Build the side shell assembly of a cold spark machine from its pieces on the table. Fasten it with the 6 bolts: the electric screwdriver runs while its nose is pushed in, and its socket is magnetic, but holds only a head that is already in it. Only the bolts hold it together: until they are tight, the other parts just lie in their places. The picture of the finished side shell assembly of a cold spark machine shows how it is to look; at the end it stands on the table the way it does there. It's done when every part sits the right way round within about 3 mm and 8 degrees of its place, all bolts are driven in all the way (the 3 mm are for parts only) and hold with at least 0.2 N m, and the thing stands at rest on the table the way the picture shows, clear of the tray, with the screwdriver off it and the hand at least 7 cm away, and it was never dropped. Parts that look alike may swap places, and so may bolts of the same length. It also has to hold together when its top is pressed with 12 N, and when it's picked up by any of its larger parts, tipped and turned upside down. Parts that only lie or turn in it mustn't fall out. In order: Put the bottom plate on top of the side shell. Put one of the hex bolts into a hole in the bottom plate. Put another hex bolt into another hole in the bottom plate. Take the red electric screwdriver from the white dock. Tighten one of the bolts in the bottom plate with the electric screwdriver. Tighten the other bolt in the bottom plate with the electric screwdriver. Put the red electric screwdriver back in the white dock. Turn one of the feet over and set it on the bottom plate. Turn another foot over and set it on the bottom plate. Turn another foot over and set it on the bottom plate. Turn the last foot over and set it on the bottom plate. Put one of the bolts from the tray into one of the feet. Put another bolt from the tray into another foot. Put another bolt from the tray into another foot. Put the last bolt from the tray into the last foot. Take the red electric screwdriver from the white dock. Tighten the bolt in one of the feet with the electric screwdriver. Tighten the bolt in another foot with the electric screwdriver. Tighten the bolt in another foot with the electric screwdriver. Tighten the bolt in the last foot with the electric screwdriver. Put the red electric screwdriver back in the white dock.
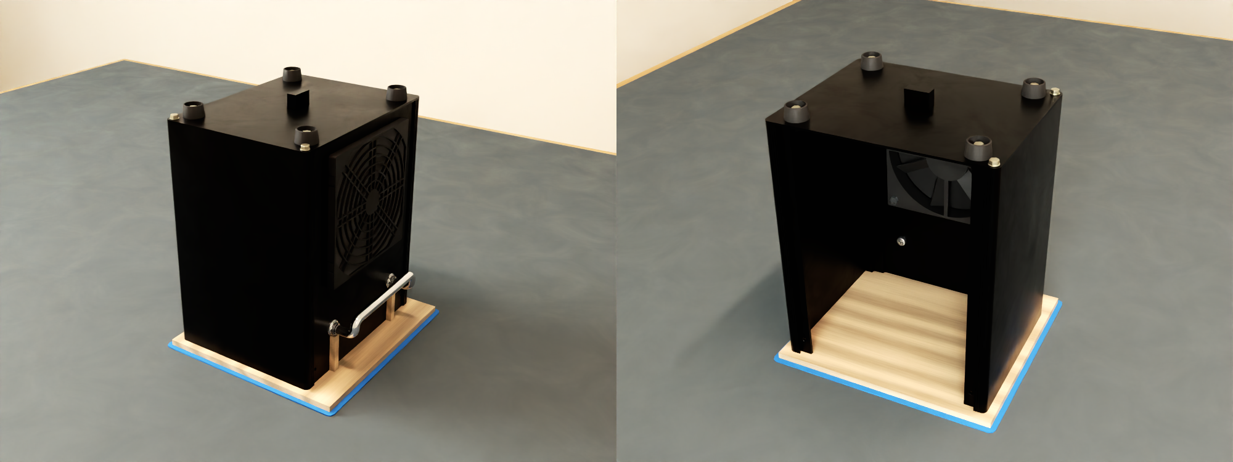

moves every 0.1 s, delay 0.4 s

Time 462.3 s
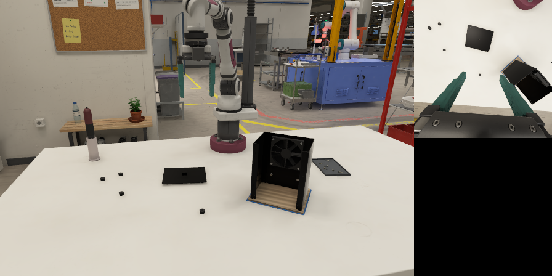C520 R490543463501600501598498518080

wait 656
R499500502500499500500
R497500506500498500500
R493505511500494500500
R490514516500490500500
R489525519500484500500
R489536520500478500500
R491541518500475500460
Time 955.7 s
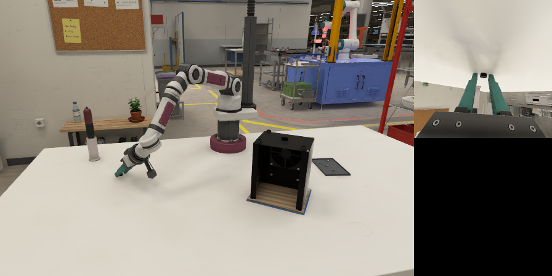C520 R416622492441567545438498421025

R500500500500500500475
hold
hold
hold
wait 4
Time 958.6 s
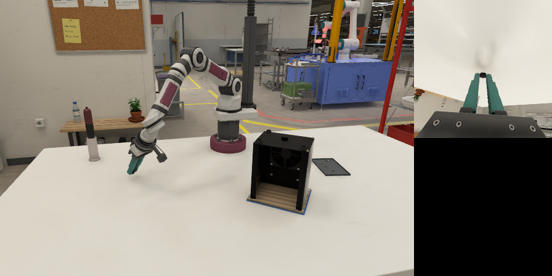C520 R433617485463589527445502417015

R532501487486494475500
R533501486486494474500
R534501485486495475500
R535502485487495476500
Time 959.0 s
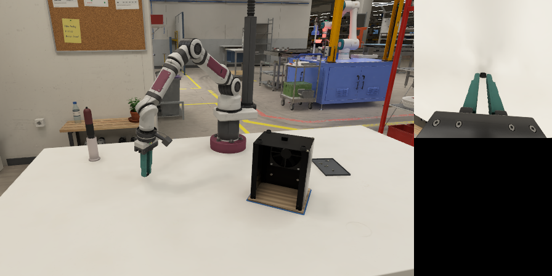C520 R447617480497600507453505412015

R534502486488495478500
R530502487490497482500
R522504490493498488500
R511507495496499494500
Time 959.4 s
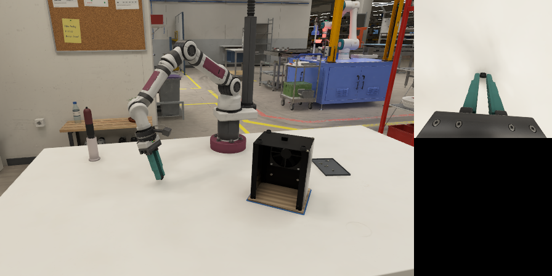C520 R462617474533594489462503408015

R503507499
hold
hold
hold
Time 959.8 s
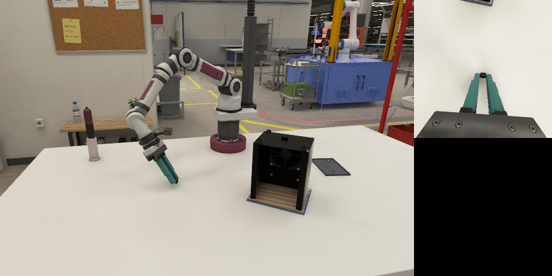C520 R473619469553583481466500406015

hold
hold
hold
hold
hold
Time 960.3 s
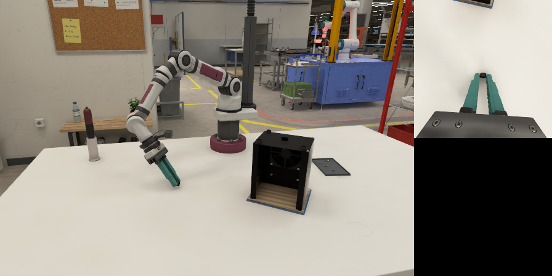C520 R473620469554582480466499406015

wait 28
R500502500500499499500
R500503500500498498500
R500503500
R500503501
hold
hold
hold
hold
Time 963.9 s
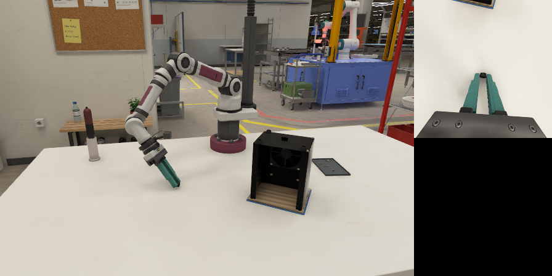C520 R473621469556581481468500405015

hold
hold
hold
R500500500500500500515
R500500500500500500510
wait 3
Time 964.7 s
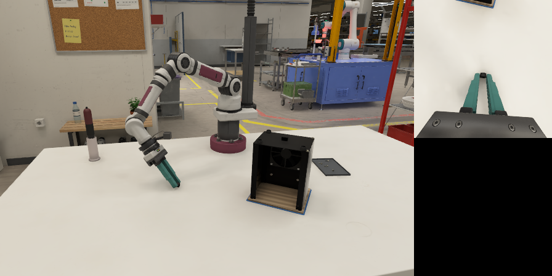C520 R473621469555581481468500405015

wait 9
R501500500500500501500
R501499499501500503500
R500497499502500507500
R500497500504500512500
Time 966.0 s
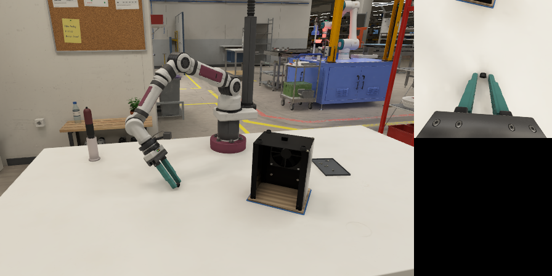C520 R473621469555581481468500405025

R501497500506500517500
R502497500508500521500
R501498500508500524500
R501498500508500525500
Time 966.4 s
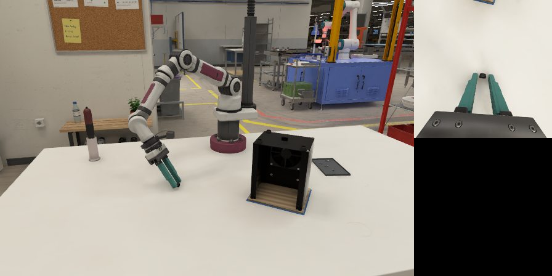C520 R473621469546587483468499405025

R502499500509501525500
R502500500509501526500
R502501500509500526500
R502501500508500525500
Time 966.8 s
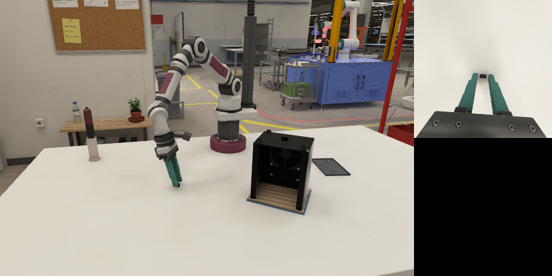C520 R474620469514599494468499405025

R501501500507501522500
R500501500506501519500
R500501500505501515500
R500500499503500510500
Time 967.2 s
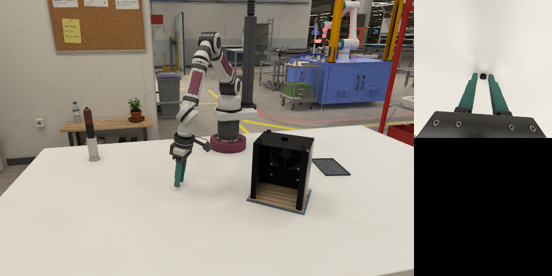C520 R474620469476597506469499405025

R500500500502500505500
hold
hold
hold
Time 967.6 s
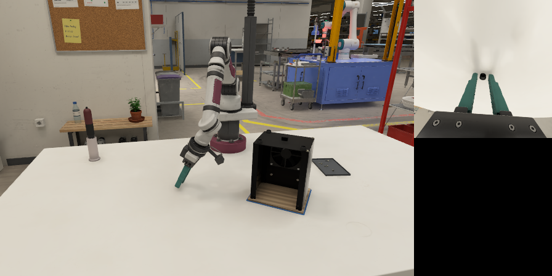C520 R474621469455588513468498405025

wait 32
R500503500
R500505500
R500504500
R500503500
hold
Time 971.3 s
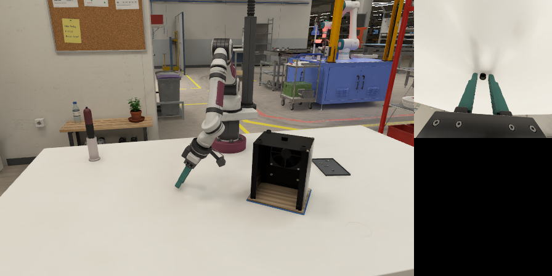C520 R474621469454588514468498405025

hold
hold
hold
hold
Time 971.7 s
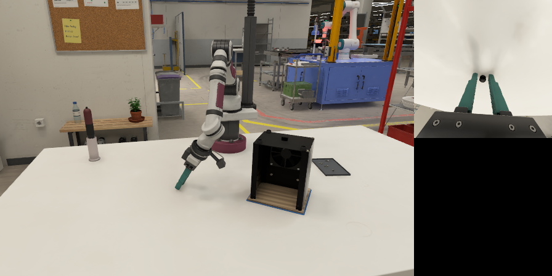C520 R474622469454588514468498405025

hold
hold
R500500500500500500475
hold
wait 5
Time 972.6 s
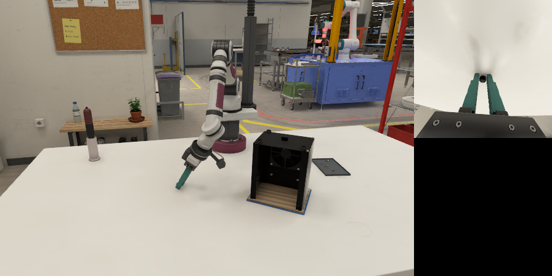C520 R474622469454588514468498405015

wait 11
R500499500
R499495500
R501489500
R509481499499500497500
R518473498499500494500
R527467497498499489500
R533462496497499485500
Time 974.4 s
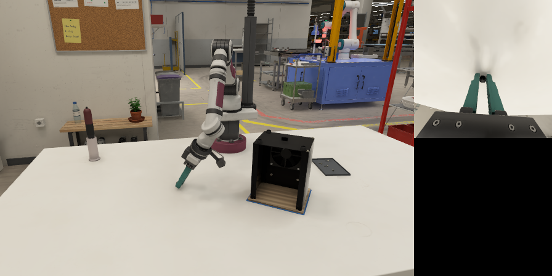C520 R474620469454588514468498405015

R535460495497499481500
R536459494496498479500
R538458494495498477500
R540458495495498475500
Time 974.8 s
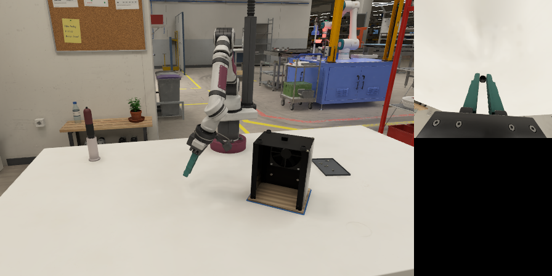C520 R485606468467594509469499405015

R541458497495497473500
R543458497495497473500
R548462496494497472500
R552466494494497470500
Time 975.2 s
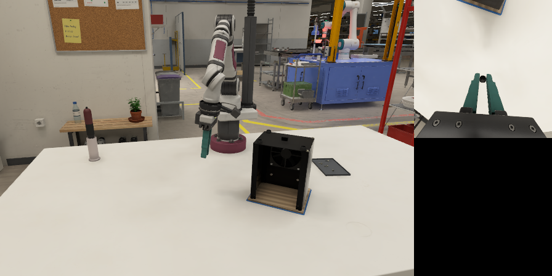C520 R501588465498600502472501404015

R554470493494497470500
R555475493494498471500
R556482493493498472500
R557488493493497473500
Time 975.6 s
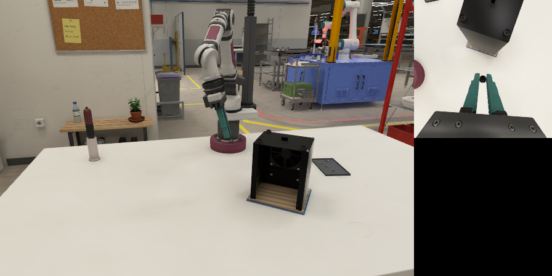C520 R522571464537593494477503403015

R558494492494498475500
R558499492495498477500
R556504493495498479500
R552507494496499482500
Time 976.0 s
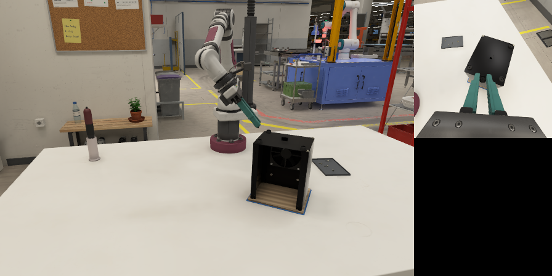C520 R546563461570570489483502402015

R544509495497500486500
R533510497498500490500
R518510498498500494500
R506510499
